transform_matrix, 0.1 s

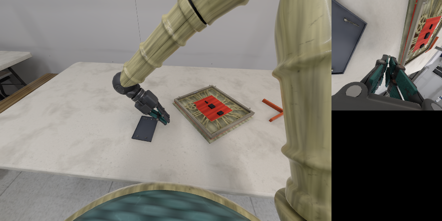R 509 53 840, -4 -68 -73, 20 -73 66, 6. Base. Head 6 44. Camera 131 9 1263, 71 8 -70, 11 -99 0
matrix: 0.979 0.197 -0.044 0.509 0.116 -0.727 -0.677 0.053 -0.165 0.658 -0.735 0.840; gripper: 0.006
base: 0.000 0.000 0.000
head: 0.109 0.775

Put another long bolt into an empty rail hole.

matrix: 0.999 0.033 -0.030 0.505 0.005 -0.749 -0.663 0.036 -0.044 0.662 -0.748 0.843; gripper: 0.000
